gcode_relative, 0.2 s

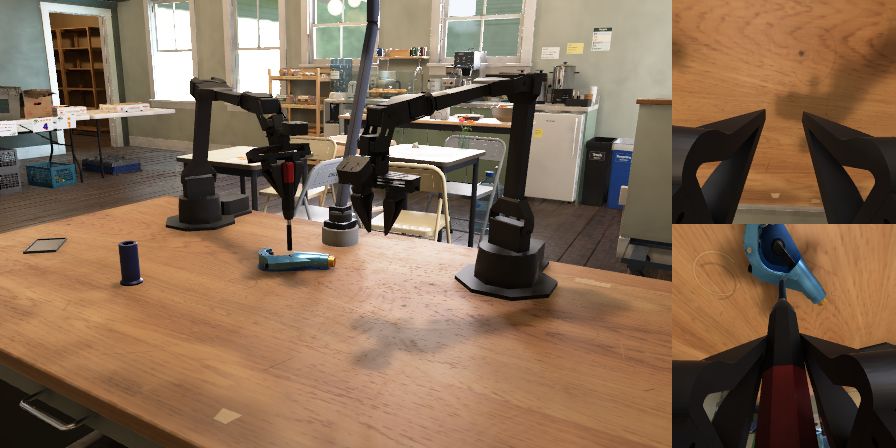R 257 21 188, 13 37 -92, -94 35 0, 28. L 365 308 172, 1 -1 -100, 0 100 -1, 34. Camera 1244 776 450, -81 -52 -26, -54 84 0

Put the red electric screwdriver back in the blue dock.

T1 G91 G1 X12.4 Y-11.1 Z11.0 A0.0 B0.1 C-2.1 S17.5
